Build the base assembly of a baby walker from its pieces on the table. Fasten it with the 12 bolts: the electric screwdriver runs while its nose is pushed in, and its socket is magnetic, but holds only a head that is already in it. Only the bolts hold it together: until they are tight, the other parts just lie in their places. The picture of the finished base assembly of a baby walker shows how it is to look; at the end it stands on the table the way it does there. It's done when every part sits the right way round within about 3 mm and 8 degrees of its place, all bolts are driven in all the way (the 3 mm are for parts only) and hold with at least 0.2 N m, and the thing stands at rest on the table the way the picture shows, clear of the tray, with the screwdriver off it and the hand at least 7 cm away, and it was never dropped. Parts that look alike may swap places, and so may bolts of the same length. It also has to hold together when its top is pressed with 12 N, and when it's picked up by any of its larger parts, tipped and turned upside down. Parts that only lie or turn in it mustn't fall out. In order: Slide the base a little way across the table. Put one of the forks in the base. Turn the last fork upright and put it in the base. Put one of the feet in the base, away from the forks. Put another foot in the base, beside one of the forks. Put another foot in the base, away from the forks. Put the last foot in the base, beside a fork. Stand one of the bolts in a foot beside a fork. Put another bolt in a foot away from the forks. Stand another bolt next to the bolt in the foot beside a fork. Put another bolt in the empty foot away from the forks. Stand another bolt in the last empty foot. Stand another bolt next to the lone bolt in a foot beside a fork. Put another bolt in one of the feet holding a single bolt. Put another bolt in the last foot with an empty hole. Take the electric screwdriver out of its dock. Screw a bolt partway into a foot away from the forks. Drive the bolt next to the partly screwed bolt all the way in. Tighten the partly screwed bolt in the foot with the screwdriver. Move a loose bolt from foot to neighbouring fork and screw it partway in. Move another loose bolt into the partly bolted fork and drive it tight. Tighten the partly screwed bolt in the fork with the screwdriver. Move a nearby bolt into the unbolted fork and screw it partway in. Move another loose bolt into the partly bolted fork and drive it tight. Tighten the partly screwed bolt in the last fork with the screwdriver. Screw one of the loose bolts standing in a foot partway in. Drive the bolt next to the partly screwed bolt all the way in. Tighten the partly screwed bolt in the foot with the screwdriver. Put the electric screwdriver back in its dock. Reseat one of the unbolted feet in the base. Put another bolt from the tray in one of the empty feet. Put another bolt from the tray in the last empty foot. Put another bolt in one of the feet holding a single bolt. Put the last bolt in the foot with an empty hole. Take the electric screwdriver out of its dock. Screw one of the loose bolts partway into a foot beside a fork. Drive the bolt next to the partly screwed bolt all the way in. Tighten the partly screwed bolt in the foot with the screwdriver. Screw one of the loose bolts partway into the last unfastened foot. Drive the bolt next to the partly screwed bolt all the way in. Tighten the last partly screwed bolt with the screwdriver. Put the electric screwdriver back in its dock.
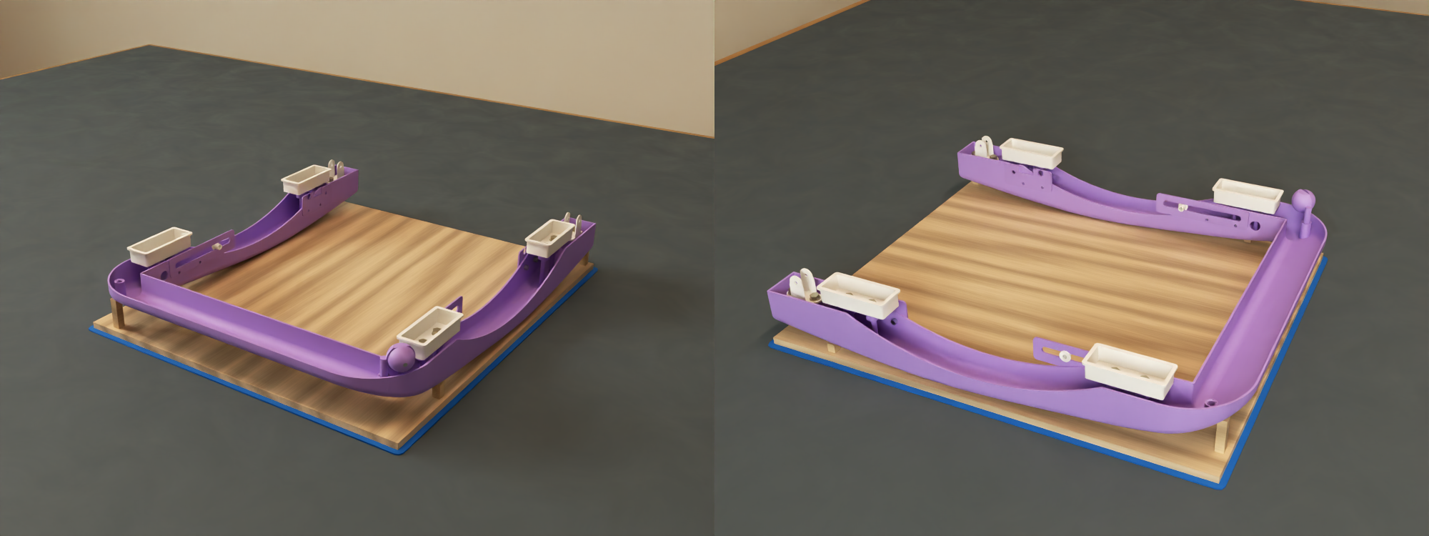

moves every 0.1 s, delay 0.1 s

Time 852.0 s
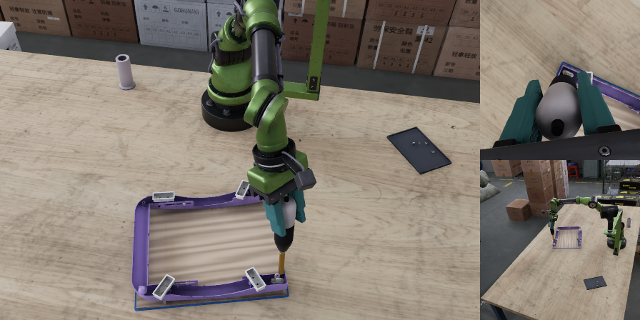C546 R521684391520595477423500436036e508631482

R491495501
R492504500
R496511500
R499513500
R500511500
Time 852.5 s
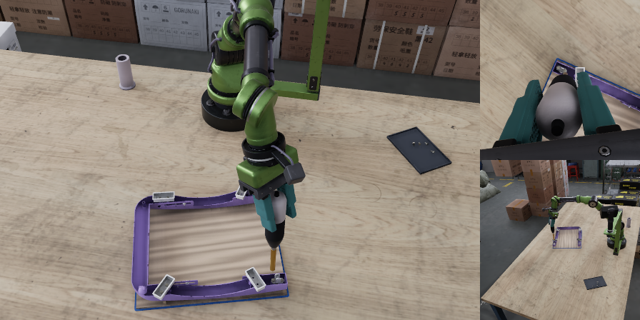C546 R517683391520595477423500436036e506630482

R500506501
R500502501
hold
R500499500
hold
hold
R500499500
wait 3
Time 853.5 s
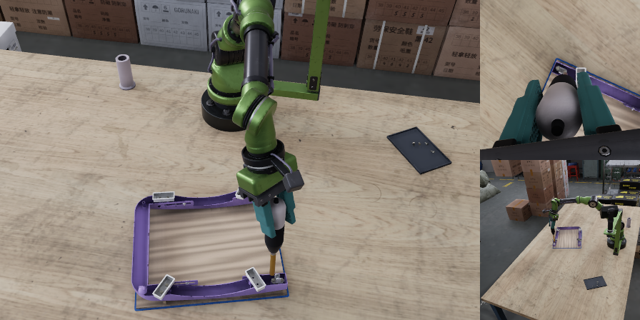C546 R517687391520595477423500436036e507630482

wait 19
R501502499
R502504498
R502506498
R501505499
R500503500
hold
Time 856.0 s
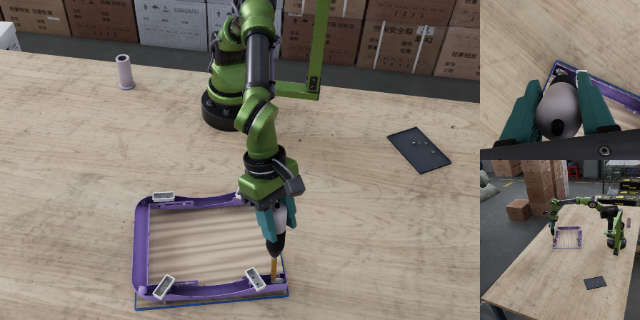C546 R517690390520595477423500436036e507631481

hold
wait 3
R500500501
hold
R500500500
R500501500
